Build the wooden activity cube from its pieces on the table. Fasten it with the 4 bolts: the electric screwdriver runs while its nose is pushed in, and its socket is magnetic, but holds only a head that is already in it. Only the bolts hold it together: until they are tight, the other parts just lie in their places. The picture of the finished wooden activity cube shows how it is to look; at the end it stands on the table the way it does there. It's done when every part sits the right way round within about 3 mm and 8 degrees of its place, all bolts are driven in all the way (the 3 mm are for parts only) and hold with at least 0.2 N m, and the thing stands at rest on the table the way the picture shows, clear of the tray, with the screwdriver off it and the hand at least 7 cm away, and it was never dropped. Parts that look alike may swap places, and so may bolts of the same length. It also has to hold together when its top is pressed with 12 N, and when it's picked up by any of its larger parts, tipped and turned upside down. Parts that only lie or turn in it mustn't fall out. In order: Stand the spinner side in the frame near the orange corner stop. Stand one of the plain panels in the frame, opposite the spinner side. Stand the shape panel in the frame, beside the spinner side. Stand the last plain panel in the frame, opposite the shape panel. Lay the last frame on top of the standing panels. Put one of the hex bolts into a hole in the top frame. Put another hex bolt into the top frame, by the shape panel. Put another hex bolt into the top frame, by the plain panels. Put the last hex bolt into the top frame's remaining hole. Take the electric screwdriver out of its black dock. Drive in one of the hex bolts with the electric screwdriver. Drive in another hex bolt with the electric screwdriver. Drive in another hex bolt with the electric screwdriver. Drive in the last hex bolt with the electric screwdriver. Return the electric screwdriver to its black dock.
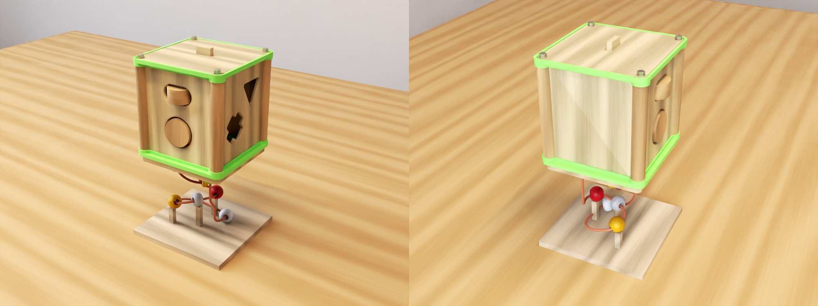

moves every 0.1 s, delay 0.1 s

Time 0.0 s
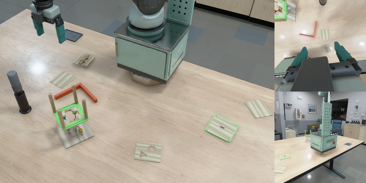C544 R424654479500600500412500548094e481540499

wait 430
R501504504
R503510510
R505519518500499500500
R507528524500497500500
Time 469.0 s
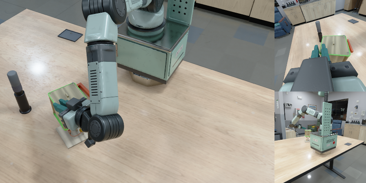C544 R442666404429531563566499575012e482596430

hold
hold
hold
hold
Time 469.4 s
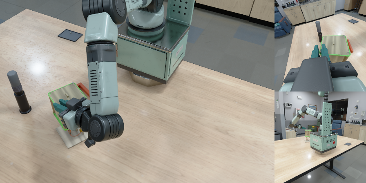C544 R442666404429531563566499575012e482596430

hold
hold
hold
hold
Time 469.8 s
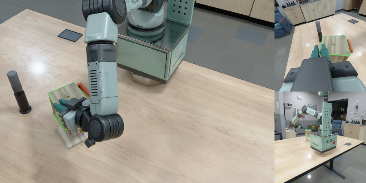C544 R442666404429531563566499575012e482596430

hold
hold
hold
hold
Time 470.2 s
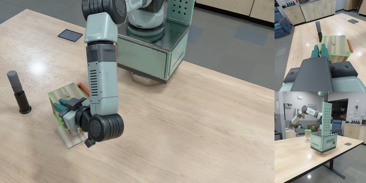C544 R442666404429531563566499575012e482596430

hold
hold
hold
hold
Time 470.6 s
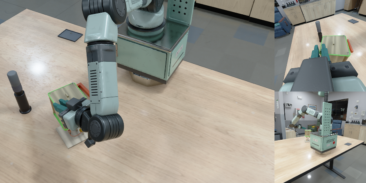C544 R442666404429531563566499575012e482596430

hold
hold
hold
hold
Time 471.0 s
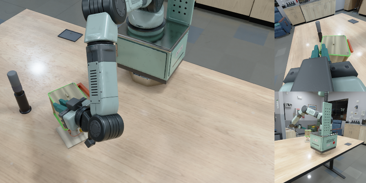C544 R442666404429531563566499575012e482596430

hold
hold
hold
hold
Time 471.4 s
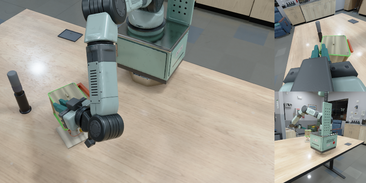C544 R442666404429531563566499575012e482596430

hold
hold
hold
hold
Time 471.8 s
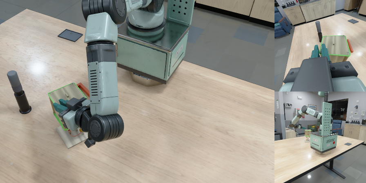C544 R442666404429531563566499575012e482596430

hold
hold
hold
hold
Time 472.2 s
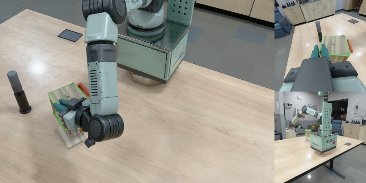C544 R442666404429531563566499575012e482596430

hold
hold
hold
hold
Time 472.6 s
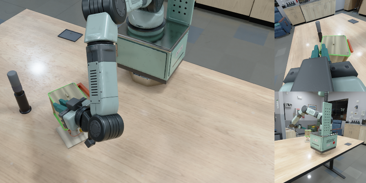C544 R442666404429531563566499575012e482596430

hold
hold
hold
hold
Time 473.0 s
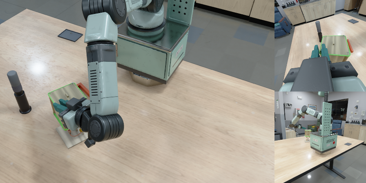C544 R442666404429531563566499575012e482596430

hold
hold
hold
hold
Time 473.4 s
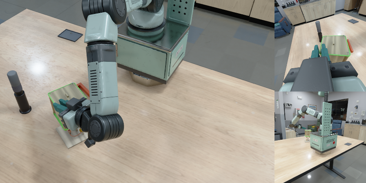C544 R442666404429531563566499575012e482596430

hold
hold
hold
hold
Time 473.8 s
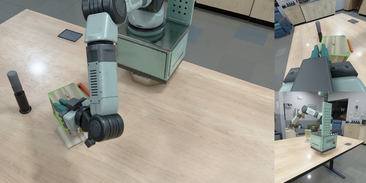C544 R442666404429531563566499575012e482596430

hold
hold
hold
hold
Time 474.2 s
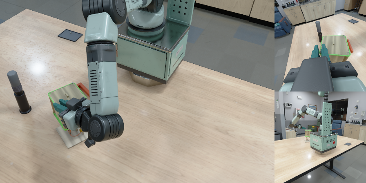C544 R442666404429531563566499575012e482596430

hold
hold
hold
hold
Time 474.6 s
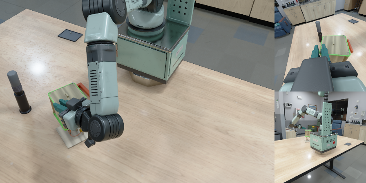C544 R442666404429531563566499575012e482596430

hold
hold
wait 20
R502495499
R505487496e512491499
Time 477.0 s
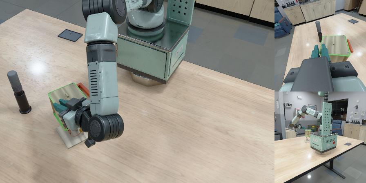C544 R442666404429531563566499575012e482596430

R506475495e521480501
R504462496499500499500e519471506
R499455502498500497500
R492456510497499496500
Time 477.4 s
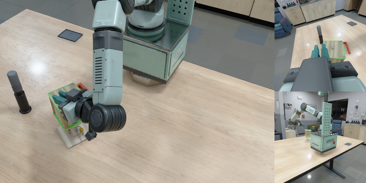C544 R444654403429532562566500575012e488588431

R481470522495499495500
R472492533494499494500
R468510539495499493500
R469519538495499493500
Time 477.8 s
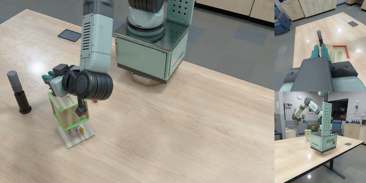C544 R435645414431542558564500577012e484571442

R468522539495499493500
R469521538495499493500
R469520540494499493500
R470520542494499493500
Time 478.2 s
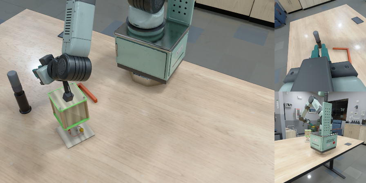C544 R421654431435553554563499578012e476565453

R472520544495499493500
R476520544495499493500
R479519544494499493500
R482518543494499493500
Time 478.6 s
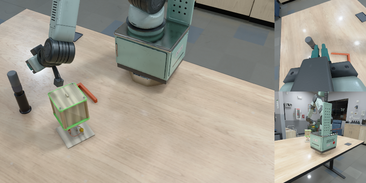C544 R410663450440564548562499579012e469560464

R482519545495498493500
R481521548495498493500
R482521548494499492500
R484520550494499492500
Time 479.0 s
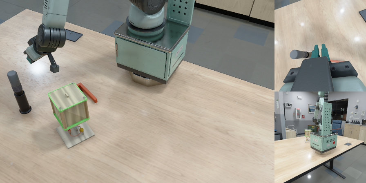C544 R403671471446574541560499580012e463558476

R487518549495499493500
R490517546495499493500
R492517548495499492500e486501531
R494517550495498492500
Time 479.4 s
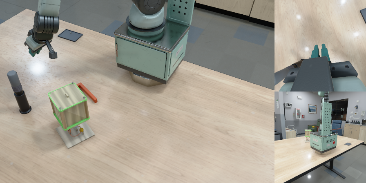C544 R398679491454582534559499581012e457558487

R497515551494498493500
R500513550494499493500
R501512552495499493500e491503538
R502514550495499493500
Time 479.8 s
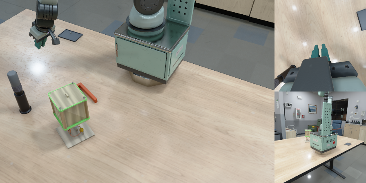C544 R398686514463589526557500582012e452559501

R503514548495499493500e491507528
R504513546496499493500e492508524
R504511543496499494500e495508538
R504510541497499494500
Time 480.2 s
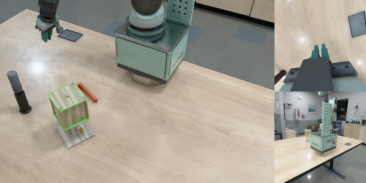C544 R399692534472594518556500583012e448561515

R505509540497499494500
R508510544496498493500
R511511549495498493500
R514510555495499493500
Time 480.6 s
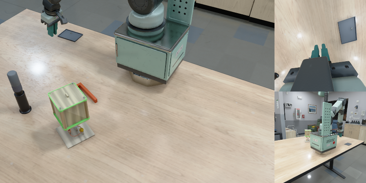C544 R403696553481597512554500584012e452566543

R515508555496498493500
R514509555496498493500
R514513555496499493500
R512519547497499495500e515529532
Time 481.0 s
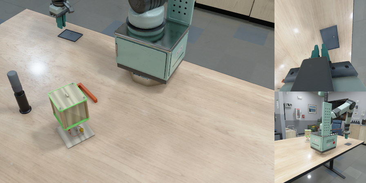C544 R409700576491599505553500585012e464577571

R509526537498499497500
R505527525
R502524511
R500519503
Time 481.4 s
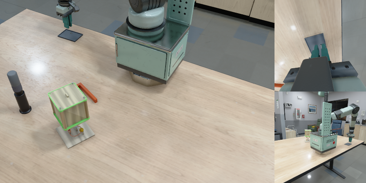C544 R413711590495600502552501585012e469590582

R500514500
R500509499
hold
hold
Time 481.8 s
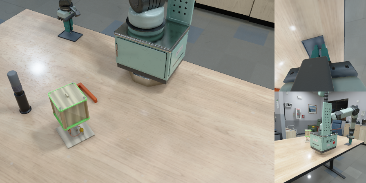C544 R413716590495600502552500585012e467594583

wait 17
R500501500
R499503499
R499505499
R500505500
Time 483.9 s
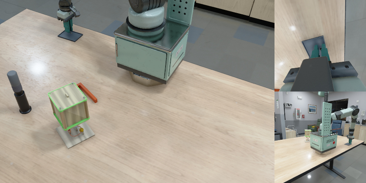C544 R412717590495600503552500585012e467595583

R500504500
R500503500
R500502500
R501502501
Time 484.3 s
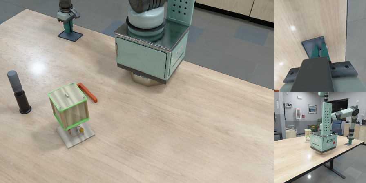C544 R413718590495600503552500585012e466596583

R500500500
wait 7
R500500500500500500503
R500499500500500500503
R500499500500499500497
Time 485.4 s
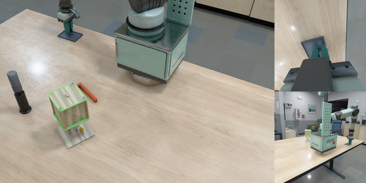C544 R413719590495600502552500585012e466596583

R499499499500495499500
R499500497500490499500
R499500497500488500500
R498501497500488501504
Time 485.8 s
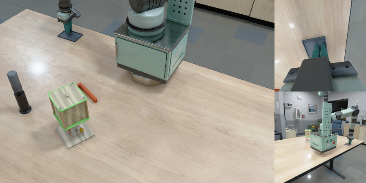C544 R412718589496600502543500590008e466596583

R499501498500493500500
hold
R500500500500500500500
hold
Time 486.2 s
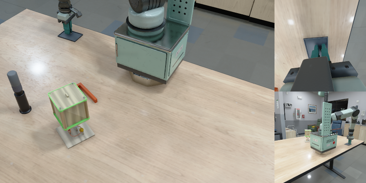C544 R412718588495600502535500594012e467597584

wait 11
R500501500
R500502501
R500502501
R500502500
hold
